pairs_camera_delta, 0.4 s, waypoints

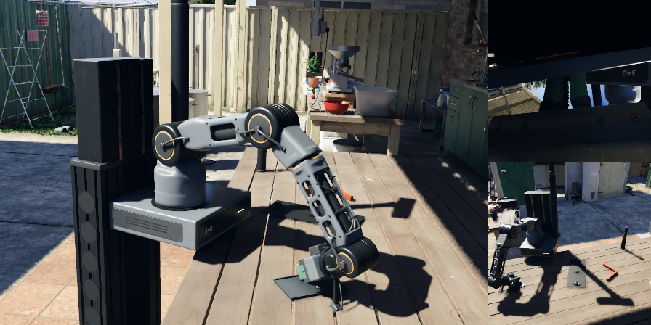R 146 260 1202, -47 33 82, -84 11 -53, 6. Base. Camera 571, 3 -97 -25

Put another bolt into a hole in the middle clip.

position x=+1 y=-7 z=+0 rotation rx=-0.3 ry=-0.6 rz=-0.8 grip=-6
